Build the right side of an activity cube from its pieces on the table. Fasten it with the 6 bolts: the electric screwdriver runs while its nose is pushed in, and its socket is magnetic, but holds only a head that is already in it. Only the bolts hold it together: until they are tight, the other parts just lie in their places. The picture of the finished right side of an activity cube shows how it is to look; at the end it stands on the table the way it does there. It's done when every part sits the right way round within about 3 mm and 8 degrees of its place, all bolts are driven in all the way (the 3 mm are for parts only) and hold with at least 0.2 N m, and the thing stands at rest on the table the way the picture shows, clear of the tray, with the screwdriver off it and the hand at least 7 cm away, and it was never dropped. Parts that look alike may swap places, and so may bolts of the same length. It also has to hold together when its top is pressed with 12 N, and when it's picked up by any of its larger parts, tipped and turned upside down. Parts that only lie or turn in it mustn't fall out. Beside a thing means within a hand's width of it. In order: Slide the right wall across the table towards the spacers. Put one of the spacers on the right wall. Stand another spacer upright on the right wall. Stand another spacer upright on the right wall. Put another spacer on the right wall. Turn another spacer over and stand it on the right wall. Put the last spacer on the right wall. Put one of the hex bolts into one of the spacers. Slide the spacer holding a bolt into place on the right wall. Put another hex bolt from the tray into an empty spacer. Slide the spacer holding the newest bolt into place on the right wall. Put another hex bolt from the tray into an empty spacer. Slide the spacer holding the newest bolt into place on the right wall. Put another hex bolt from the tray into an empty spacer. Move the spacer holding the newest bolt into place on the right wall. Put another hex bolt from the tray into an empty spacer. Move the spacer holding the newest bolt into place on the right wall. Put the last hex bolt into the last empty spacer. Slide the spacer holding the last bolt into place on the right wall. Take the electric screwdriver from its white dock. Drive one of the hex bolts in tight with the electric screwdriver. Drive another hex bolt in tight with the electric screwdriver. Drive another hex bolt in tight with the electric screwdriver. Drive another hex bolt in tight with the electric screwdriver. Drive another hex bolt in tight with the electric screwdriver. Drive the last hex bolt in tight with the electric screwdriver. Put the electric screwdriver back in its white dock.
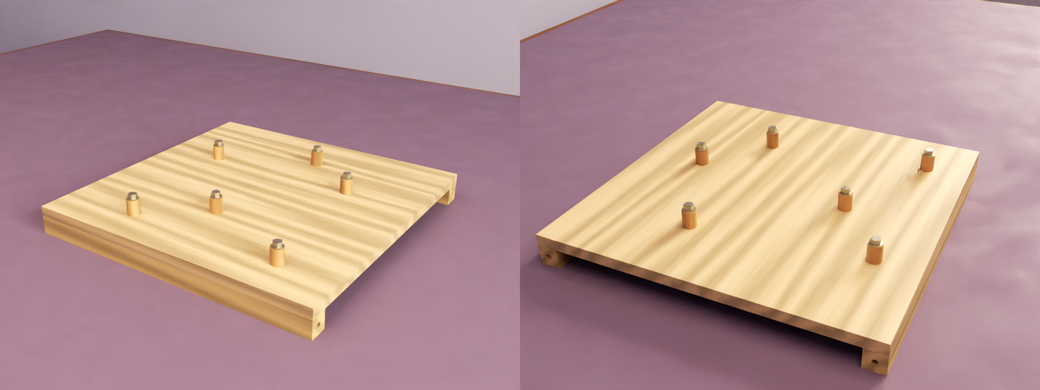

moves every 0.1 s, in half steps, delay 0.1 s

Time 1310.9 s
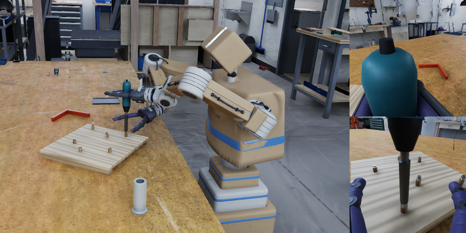C522 R455655609423520439438501578126t500425646i500574647e479610701 L444622616405505531531499595000t500478643i500470657e523588544

Re500500500 Lt503465466i497556482
Re500500500 Lt503465466i497556481
Re500500500 Lt503465466i497556481
Re500498498 Lt503465466i497556481
Re500498498 Lt503465466i497556482
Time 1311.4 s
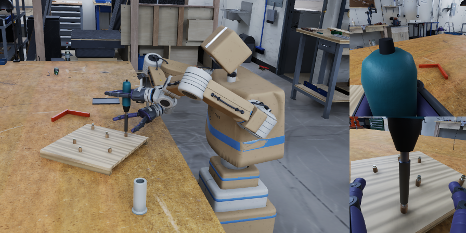C522 R455655610423520439438500578126t500425646i500574647e479610701 L444622616405505531531499595000t500478643i500471657e523588544

Re500500500 Lt503465466i497556482
Re500500500 Lt503465466i497556482
Re500500500 Lt503465466i497556482
Re500498498 Lt503465466i497556482
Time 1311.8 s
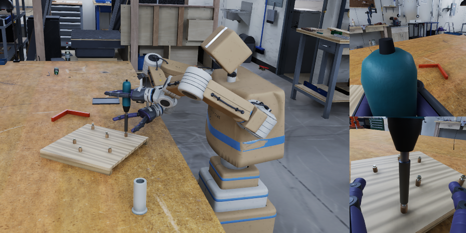C522 R455655610423520439438500578126t500425646i500574647e479610701 L444622616405505531531499595000t500478643i500470657e523588544

Re500498498 Lt503465466i497556482
Re500498498 Lt503465466i497556482
Re500500500 Lt503465466i497556482
Re500500500 Lt503465466i497556482
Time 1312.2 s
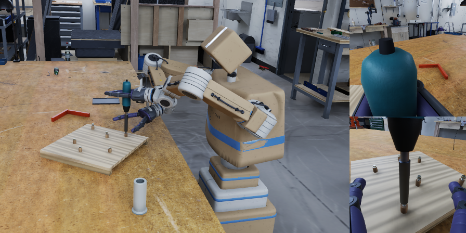C522 R455655609423520439438500578126t500425646i500574647e479610701 L444622616405505531531499595000t500478643i500470657e523588544

Re500500500 Lt503465466i497556482
Re500500500 Lt503465466i497556482
Re500500500 Lt503465466i497556482
Re500500498 Lt503465466i497556482
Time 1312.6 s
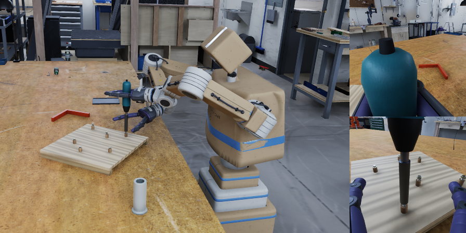C522 R455655609423520439438501578126t500425646i500574647e479610701 L444622616405505531531499595000t500478643i500470657e523588544

Re500498498 Lt503465466i497556482
Re500498500 Lt503465466i497556482
Re500500500 Lt503465466i497556482
Re500500500 Lt503465466i497556482
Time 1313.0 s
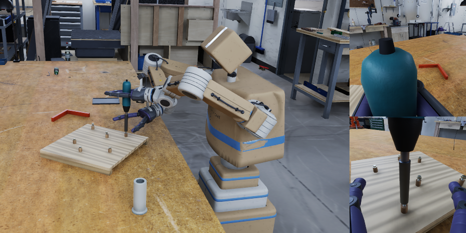C522 R455655610423520439438500578126t500425646i500574647e479610701 L444622616405505531531499595000t500478643i500470657e523588544

Re500498498 Lt503465466i497556482
Re500498498 Lt503465466i497556482
Re500500498 Lt503465466i497556482
Re500500500 Lt503465466i497556482
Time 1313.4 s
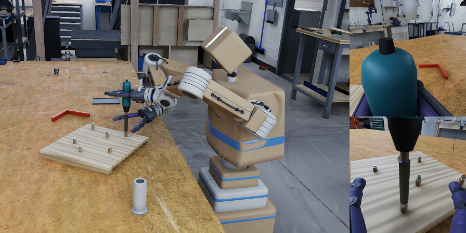C522 R455655609423520439438500578126t500425646i500574647e479610701 L444622616405505531531499595000t500478643i500470657e523588544

Re500500500 Lt503465466i497556482
Re500500500 Lt503465466i497556482
Re500500500 Lt503465466i497556482
Re500500500 Lt503465466i497556482
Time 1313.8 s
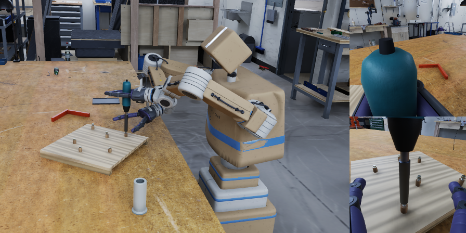C522 R455655609423520439438501578126t500425646i500574647e479610701 L444622616405505531531499595000t500478643i500470657e523588544

Re500498498 Lt503465466i497556482
Re500498498 Lt503465466i497556482
Re500500500 Lt503465466i497556482
Re500500500 Lt503465466i497555482
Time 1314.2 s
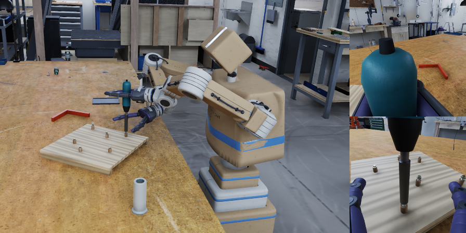C522 R455655609423520439438500578126t500425646i500574647e479610701 L444622616405505531531499595000t500478643i500470657e523588544

Re500500500 Lt503465466i497555482
Re500500498 Lt503465466i497555483
Re500500498 Lt503465466i497555483
Re500500500 Lt503465466i497555483
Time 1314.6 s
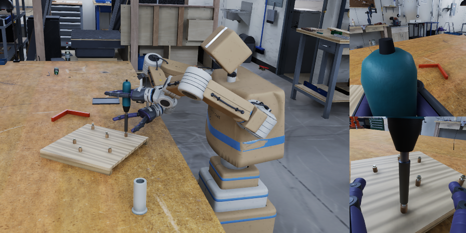C522 R455655610423520439438500578126t500425646i500574647e479610701 L444622616405505531531499595000t500478643i500470657e523588544

Re500500500 Lt503465466i497555483
Re500498500 Lt503465466i497556483
Re500498498 Lt503465466i497556483
Re500498498 Lt503465466i497556483
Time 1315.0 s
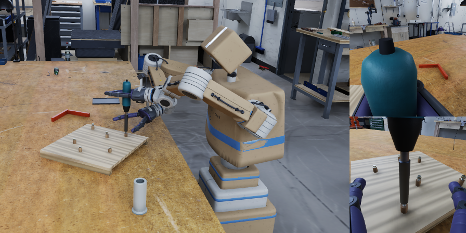C522 R455655610423520439438501578126t500425646i500574647e479610701 L444622616405505531531499595000t500478643i500470658e523588544

Re500500498 Lt503465466i497556482
Re500500500 Lt503465466i497556482
Re500500500 Lt503465466i497556482
Re500500500 Lt503465466i497556482
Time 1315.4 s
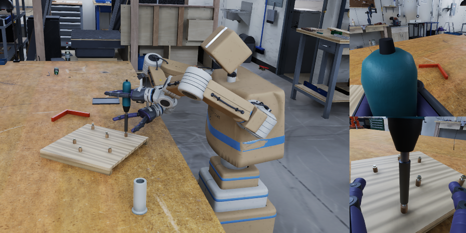C522 R455655609423520439438500578126t500425646i500574647e479610701 L444622616405505531531499595000t500478643i500470657e523588544

Re500498500 Lt503465466i497556482
Re500498498 Lt503465466i497556482
Re500498498 Lt503465466i497556482
Re500500500 Lt503465466i497556482
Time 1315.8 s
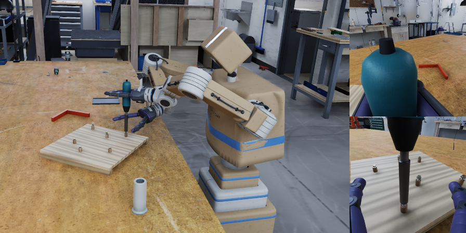C522 R455655609423520439438501578126t500425646i500574647e479610701 L444622616405505531531499595000t500478643i500470657e523588544

Re500500500 Lt503465466i497556482
Re500500500 Lt503465466i497556482
Re500500498 Lt503465466i497556482
Re500500498 Lt503465466i497556482
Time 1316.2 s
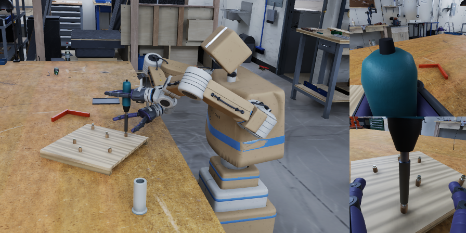C522 R455655610423520439438500578126t500425646i500574647e479610701 L444622616405505531531499595000t500478643i500470657e523588544

Re500498500 Lt503465466i497556482
Re500500500 Lt503465466i497556481
Re500500500 Lt503465466i497556481
Re500498498 Lt503465466i497556481
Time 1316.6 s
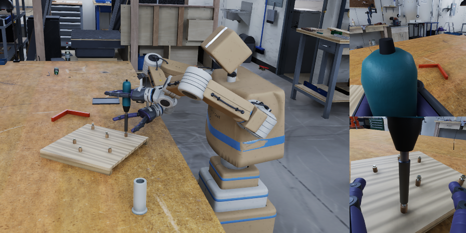C522 R455655609423520439438500578126t500425646i500574647e479610701 L444622616405505531531499595000t500478643i500471657e523588544

Re500498498 Lt503465466i497556482
Re500498498 Lt503465466i497556482
Re500500500 L504494501t503465466i497556482
Re500500500 Lt503465466i497556482
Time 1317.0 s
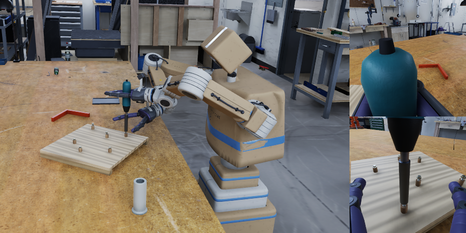C522 R455655609423520439438501578126t500425646i500574647e479610701 L444622616405505531531499595000t500478643i500470657e523588544

Re500500500 Lt503465466i497556482
Re500500500 L504496499t503465466i497556482
Re500500500 Lt503465466i497556482
Re500498498 Lt503465466i497556482
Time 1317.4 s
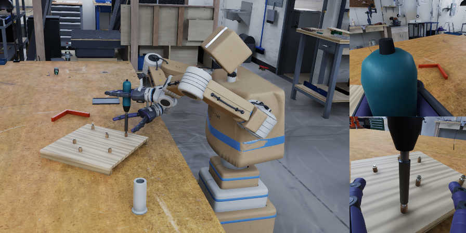C522 R455655609423520439438500578126t500425646i500574647e479610701 L445622616405505531531499595000t500478643i500470657e524588544

Re500498498 L504498501t503465466i497556482
Re500498498 Lt503465466i497556482
Re500500500 L502500500t503465466i497556482
Re500500500 L502500498t503465466i497556482
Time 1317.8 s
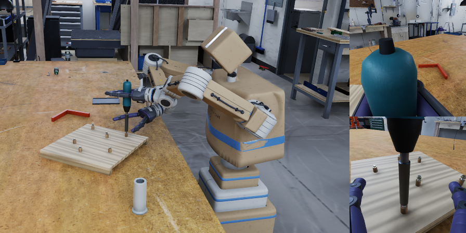C522 R455655609423520439438500578126t500425646i500574647e479610701 L445622617405505531531499595000t500478643i500470657e523588544

Re500500500 Lt503465466i497556482
Re500498498 Lt503465466i497556482
Re500498498 Lt503465466i497556482
Re500500500 Lt503465466i497556482
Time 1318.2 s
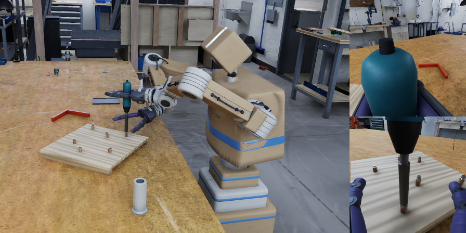C522 R455655609423520439438501578126t500425646i500574647e479610701 L445622616405505531531499595000t500478643i500470657e523589544

Re500500500 Lt503465466i497556482
Re500500500 Lt503465466i497556482
Re500498498 Lt503465466i497556482
Re500500498 Lt503465466i497556482
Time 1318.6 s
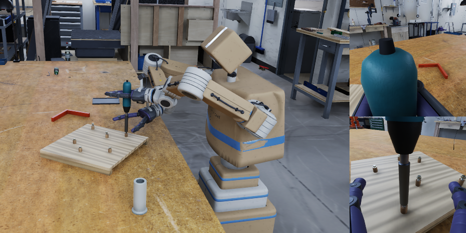C522 R455655610423520439438500578126t500425646i500574647e479610701 L445622616405506531531499595000t500478643i500470657e523589544

Re500500500 Lt503465466i497556482
Re500500500 Lt503465466i497556482
Re500500500 Lt503465466i497556482
Re500498498 Lt503465466i497556482
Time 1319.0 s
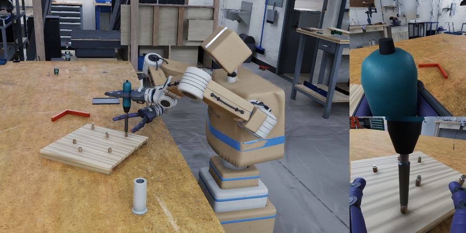C522 R455655609423520439438500578126t500425646i500574647e479610701 L445622616405505531531499595000t500478643i500470657e523589544

Re500500498 Lt503465466i497556482
Re500500498 Lt503465466i497556482
Re500500500 Lt503465466i497556482
Re500500500 Lt503465466i497555482
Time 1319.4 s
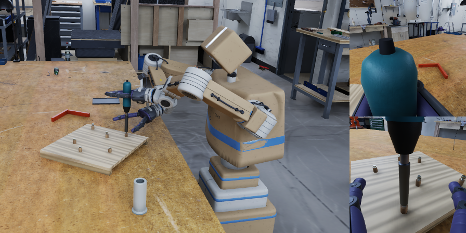C522 R455655609423520439438500578126t500425646i500574647e479610701 L445622616405506531531499595000t500478643i500470657e523589544

Re500498500 Lt503465466i497555482
Re500498500 Lt503465466i497555482
Re500498498 Lt503465466i497555483
Re500498498 Lt503465466i497555483
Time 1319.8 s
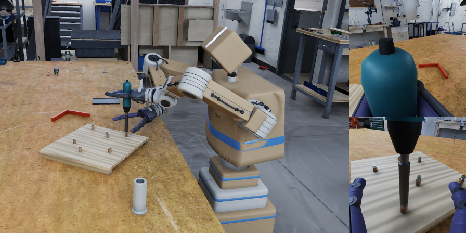C522 R455655610423520439438501578126t500425646i500574647e479610701 L445622616405505531531499595000t500478643i500470657e523589544

Re500500500 Lt503465466i497555483
Re500500500 Lt503465466i497555483
Re500500500 Lt503465466i497555483
Re500498498 Lt503465466i497556483
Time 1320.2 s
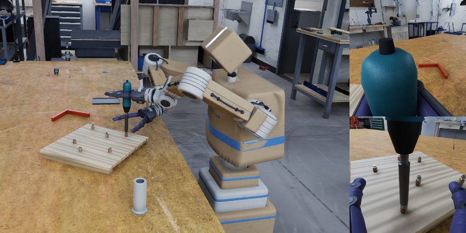C522 R455655609423520439438500578126t500425646i500574647e479610701 L445622616405506531531499595000t500477643i500470657e523589544

Re500500498 Lt503465466i497556483
Re500500500 Lt503465466i497556483
Re500500500 Lt503465466i497556482
Re500500500 Lt503465466i497556482
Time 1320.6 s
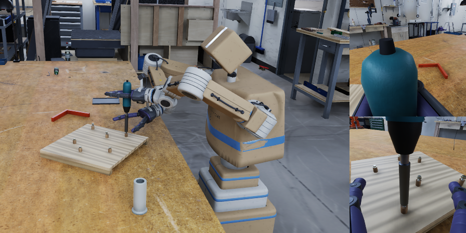C522 R455655610423520439438501578126t500425646i500574647e479610701 L445622616405506531531499595000t500478643i500470658e523589544

Re500498498 Lt503465466i497556482
Re500500498 Lt503465466i497556482
Re500500498 Lt503465466i497556482
Re500500500 Lt503465466i497556482
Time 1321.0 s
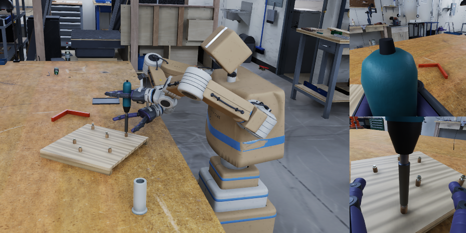C522 R455655609423520439438500578126t500425646i500574647e479610701 L445622616405506531531499595000t500478643i500470657e523589544

Re500500500 Lt503465466i497556482
Re500498500 Lt503465466i497556482
Re500498500 Lt503465466i497556482
Re500498498 Lt503465466i497556482
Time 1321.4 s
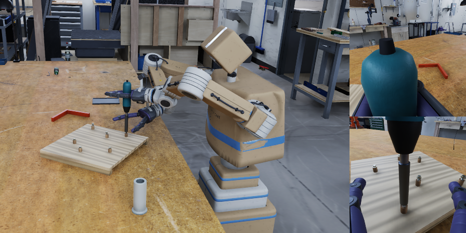C522 R455655610423520439438500578126t500425646i500574647e479610701 L445622616405505531531499595000t500478643i500470657e523589544

Re500500498 L502500500t503465466i497556482
Re500500500 L502504500t503465466i497556482
Re500500500 L502508500t503465466i497556482
Re500500500 L504510501t503465466i497556482
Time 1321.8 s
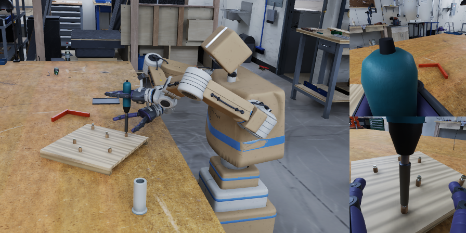C522 R455655610423520439438501578126t500425646i500574647e479610701 L445623617405506531531499595000t500478643i500470657e523589545

Re500500498 Lt503465466i497556482
Re500500500 Lt503465466i497556482
Re500500500 L502504500500500500500t503465466i497556481
Re500500500 Lt503465466i497556481
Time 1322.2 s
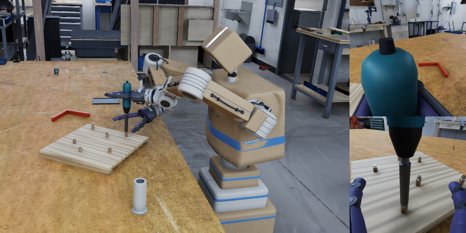C522 R455655609423520439438500578126t500425646i500574647e479610701 L444623617405507531531499595000t500478643i500470657e523589545

Re500500500 L504506501t503465466i497556481
Re500500500 Lt503465466i497556482
Re500500500 Lt503465466i497556482
Re500498500 Lt503465466i497556482
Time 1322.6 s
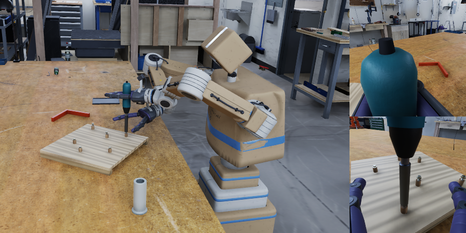C522 R455655609423520439438500578126t500425646i500574647e479610701 L444624617405507530530499595000t500478643i500470657e523589545

Re500498500 L506506499t503465466i497556482
Re500500498 Lt503465466i497556482
Re500500498 Lt503465466i496556482
Re500500500 Lt503465466i496556482
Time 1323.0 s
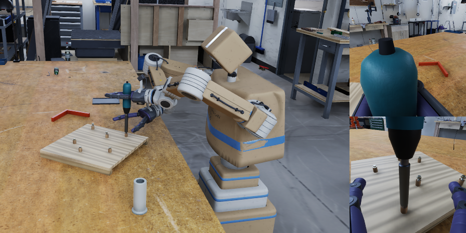C522 R455655609423520439438500578126t500425646i500574647e479610701 L445624617405507530531499595000t500478643i500470657e523589545

Re500500500 L502504500t503465466i496556482
Re500500500 Lt504465466i496556482
Re500500500 L504506501t504465466i496556482
Re500500500 Lt504465466i496556482
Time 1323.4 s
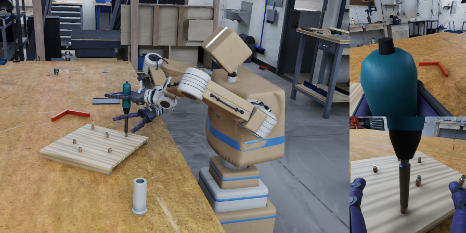C522 R455655609423520439438500578126t500425646i500574647e479610701 L444624617405507530530499595000t500478643i500470657e523589545

Re500500500 Lt504465466i496556482
Re500498500 Lt504465466i496556482
Re500498498 Lt504465466i496556482
Re500498498 Lt504465466i496556482
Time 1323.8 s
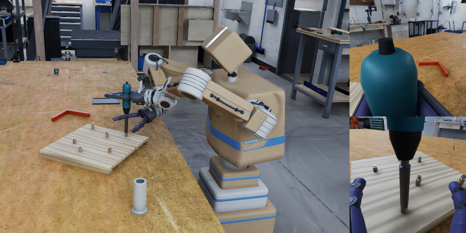C522 R455655610423520439438500578126t500425646i500574647e479610701 L444624617405507530530499595000t500478643i500470657e523589545

Re500500500 L506506499t504465466i496556482
Re500500500 Lt504465466i496556482
Re500500500 L504506501t504465466i496556482
Re500500500 Lt504465466i496556482
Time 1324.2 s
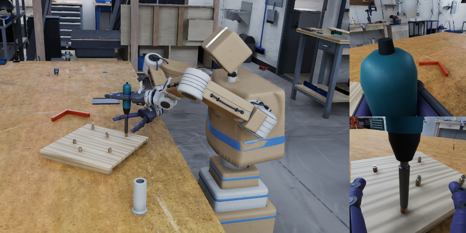C522 R455655609423520439438500578126t500425646i500574647e479610701 L445625616405507530530499595000t500478643i500470657e523590545

Re500500500 Lt504465466i496556482
Re500500498 Lt504465466i496556482
Re500498498 Lt504465466i496556482
Re500500500 Lt504465466i496556482
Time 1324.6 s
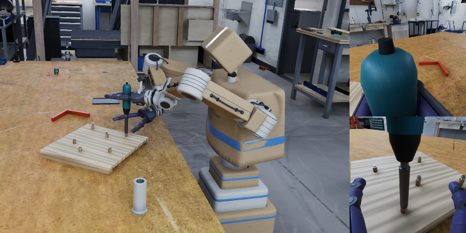C522 R455655609423520439438500578126t500425646i500574647e479610701 L444625616405507530530499595000t500478643i500470657e523590545

Re500500500 L504504501t504465466i496556482
Re500500500 L504506501t504465466i496555482
Re500498500 Lt504465466i496555482
Re500500500 Lt504465466i496555483
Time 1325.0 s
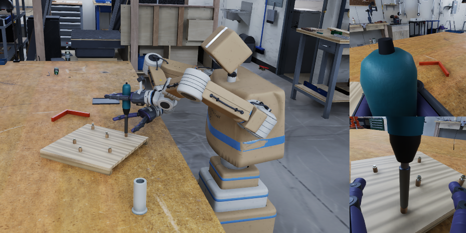C522 R455655609423520439438500578126t500425646i500574647e479610701 L444625616405507530530499595000t500478643i500470657e522590545

Re500500498 Lt504465466i496555483
Re500500498 Lt504465466i496555483
Re500500500 Lt504465466i496555483
Re500500500 Lt504465466i496555483
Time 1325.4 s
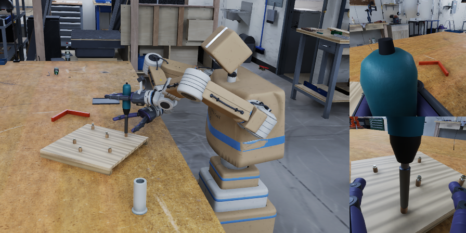C522 R455655609423520439438500578126t500425646i500574647e479610701 L444625617405507530530499595000t500478643i500470657e522590545

Re500498500 L506498501t504465466i496556483
Re500498500 L506494499t504465466i496556483
Re500498500 L506492499t504465466i496556483
Re500498498 L504494501t504465466i496556482
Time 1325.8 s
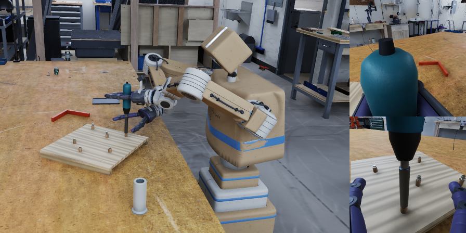C522 R455655610423520439438501578126t500425646i500574647e479610701 L445624616405507531531499595000t500478643i500470658e523589545

Re500498498 L504496501t504465466i496556482
Re500500498 Lt504465466i496556482
Re500500500 L504496499t504465466i496556482
Re500500500 Lt504465466i496556482
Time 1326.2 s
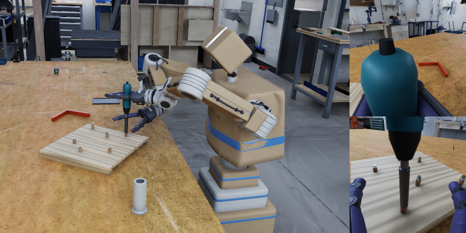C522 R455655609423520439438500578126t500425646i500574647e479610701 L445624617405506531531499595000t500478643i500470657e523589545

Re500500500 Lt504465466i496556482
Re500500498 Lt504465466i496556482
Re500498498 Lt504465466i496556482
Re500498498 Lt504465466i496556482
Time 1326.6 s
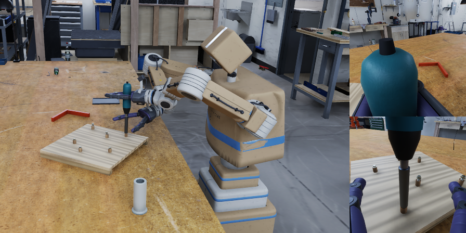C522 R455655610423520439438500578126t500425646i500574647e479610701 L445624617405506531531499595000t500478643i500470657e523589545

Re500500500 Lt504465466i496556482
Re500500500 Lt504465466i496556482
Re500500500 Lt504465466i496556482
Re500498498 Lt504465466i496556482
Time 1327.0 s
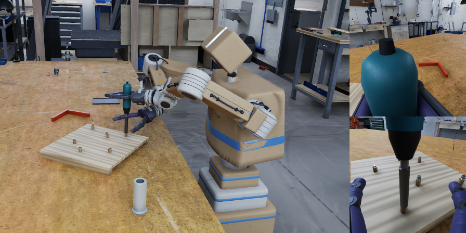C522 R455655609423520439438500578126t500425646i500574647e479610701 L445624617405506531531499595000t500478643i500470657e523589545

Re500498498 Lt504465466i496556482
Re500498498 Lt504465466i496556481
Re500500500 Lt504465466i496556481
Re500500500 Lt504465466i496556481
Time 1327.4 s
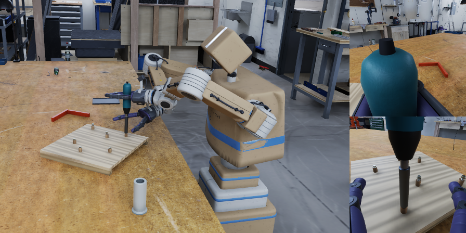C522 R455655609423520439438500578126t500425646i500574647e479610701 L445624617405506531531499595000t500478643i500471657e523589545

Re500500500 Lt504465466i496556482
Re500500498 Lt504465466i496556482
Re500500498 Lt504465466i496556482
Re500500500 Lt504465466i496556482
